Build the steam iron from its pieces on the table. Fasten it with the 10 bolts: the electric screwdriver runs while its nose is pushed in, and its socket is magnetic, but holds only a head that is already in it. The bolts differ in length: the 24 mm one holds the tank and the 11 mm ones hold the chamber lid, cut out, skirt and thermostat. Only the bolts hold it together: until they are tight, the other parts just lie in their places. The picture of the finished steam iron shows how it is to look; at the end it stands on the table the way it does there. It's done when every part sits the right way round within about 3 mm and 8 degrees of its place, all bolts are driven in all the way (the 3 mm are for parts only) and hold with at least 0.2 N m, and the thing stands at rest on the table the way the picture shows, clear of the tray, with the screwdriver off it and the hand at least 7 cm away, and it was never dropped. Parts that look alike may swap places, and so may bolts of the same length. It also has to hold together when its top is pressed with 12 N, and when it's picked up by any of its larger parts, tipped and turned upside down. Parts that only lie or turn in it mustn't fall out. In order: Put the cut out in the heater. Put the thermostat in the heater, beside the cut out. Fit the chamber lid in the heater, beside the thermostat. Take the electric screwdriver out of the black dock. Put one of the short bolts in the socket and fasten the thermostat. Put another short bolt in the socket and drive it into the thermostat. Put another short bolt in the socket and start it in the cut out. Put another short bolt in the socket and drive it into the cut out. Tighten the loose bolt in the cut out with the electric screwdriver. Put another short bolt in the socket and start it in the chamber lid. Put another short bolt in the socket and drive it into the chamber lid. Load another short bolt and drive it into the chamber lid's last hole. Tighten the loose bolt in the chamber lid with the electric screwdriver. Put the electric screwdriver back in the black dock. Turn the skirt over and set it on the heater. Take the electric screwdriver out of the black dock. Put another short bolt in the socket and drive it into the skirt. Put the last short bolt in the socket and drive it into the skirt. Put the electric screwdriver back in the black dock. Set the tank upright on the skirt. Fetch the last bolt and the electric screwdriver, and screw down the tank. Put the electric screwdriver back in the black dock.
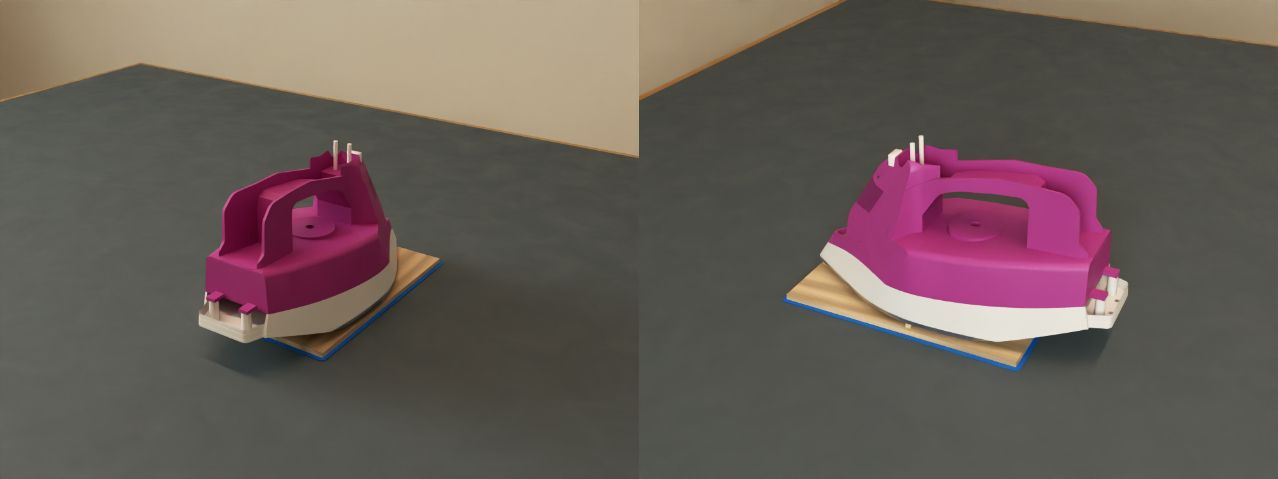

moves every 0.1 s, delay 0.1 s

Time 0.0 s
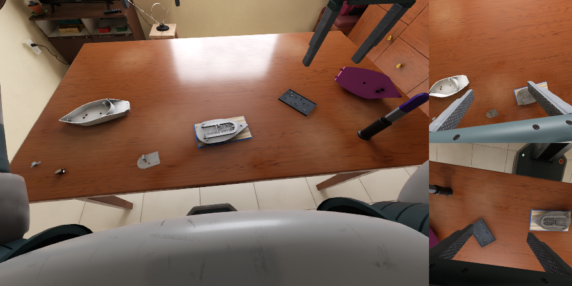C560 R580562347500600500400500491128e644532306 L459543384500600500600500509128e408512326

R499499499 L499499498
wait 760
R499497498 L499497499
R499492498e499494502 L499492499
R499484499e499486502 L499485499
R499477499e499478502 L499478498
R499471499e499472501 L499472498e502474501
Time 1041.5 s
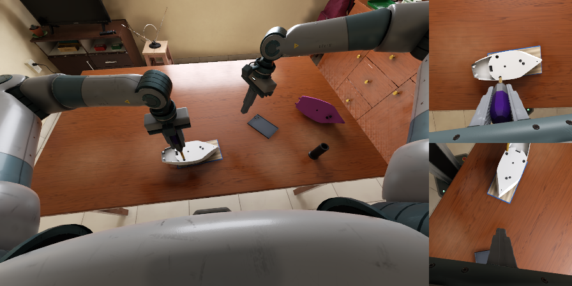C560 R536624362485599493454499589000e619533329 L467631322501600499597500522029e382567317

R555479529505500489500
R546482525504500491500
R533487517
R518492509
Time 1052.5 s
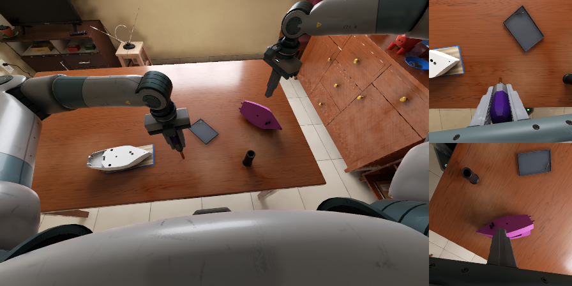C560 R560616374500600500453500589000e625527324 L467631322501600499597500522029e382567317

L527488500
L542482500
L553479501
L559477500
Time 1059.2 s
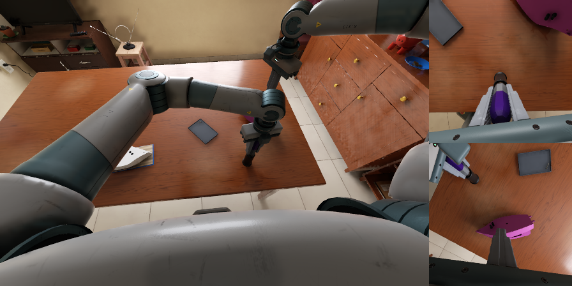C560 R559616374500600500453500589000e624527324 L542646323501600499597499522029e457574332

hold
hold
hold
L499499499
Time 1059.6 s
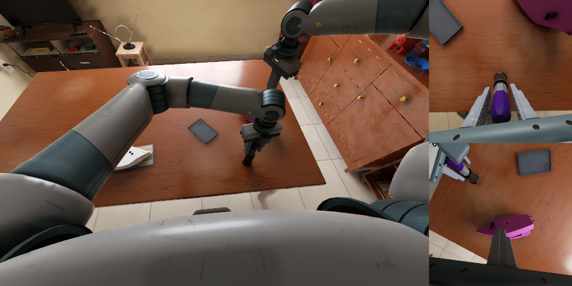C560 R559616374500600500453500589000e624527324 L542646323501600499597499522046e457574333

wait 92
R500500500500501500500 L499498499
R503505504499504502500 L499489499
R508512509498510504500 L499477499
R513520514496519507500 L499465499
R516525518494528509540 L500458499
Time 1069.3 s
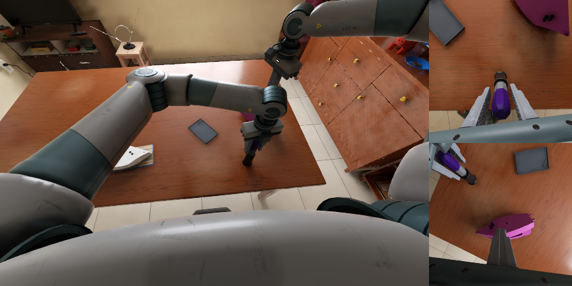C560 R561618377497600498459500591000e625528324 L542641323501600499597499522046e457573333

R515527519492535512540 L499454499
R513527518489539513540 L498452499
R511525516487541513532e503526501 L493452500500499500500
R509524514485541512500 L486454502500498500500
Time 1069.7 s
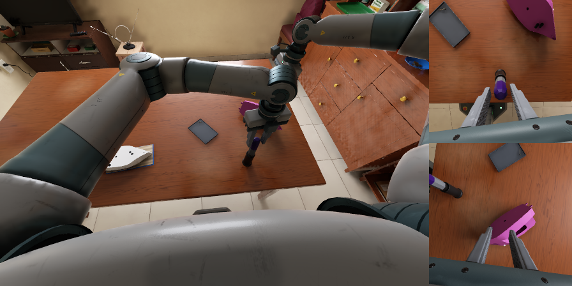C560 R566628383482598492498508600054e628537323 L541626323501600500597499522046e457564335

R508525514483540511500 L470461506500496500500
R507528513481539510500 L454468509500494500500
R505533513481536509500 L440476512500492501500
R501537511483531508500 L434481512500491501500
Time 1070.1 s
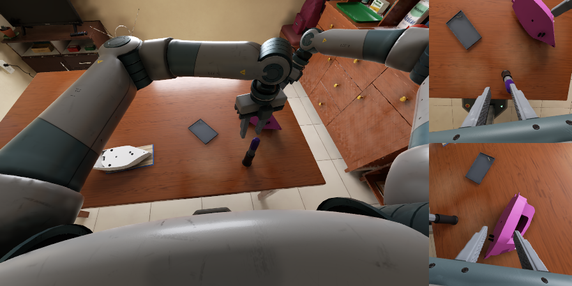C560 R569637388464592484540531586062e627546324 L531614326501600500596499527046e449556337

R497535506487523505500 L432485512500490501500
R493530501492514503500 L432487513500488500500e434499494
R490523497496507501500e489517506 L432489513500486500500
R489518496 L432490513499485501500
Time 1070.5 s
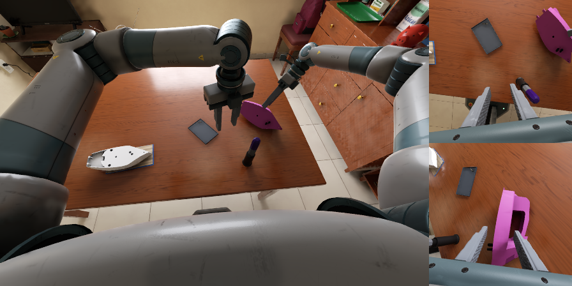C560 R568648390454587481558545568062e623555326 L509608330501600500592499539046e428552336

R491511497 L432489514499484501500
R495508497 L432492514499482501500
R498504497 L432492514500481501500
L432492514500480501500
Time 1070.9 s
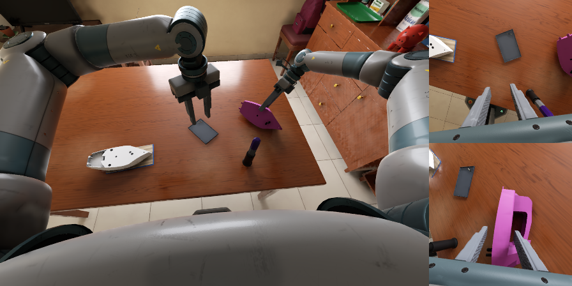C560 R566653389453586481558546567062e622559328 L487606336501600500583499556046e405551331

L432492513500480501500
L432492512500480500500
L433493512500480500500
L433493512500480500500
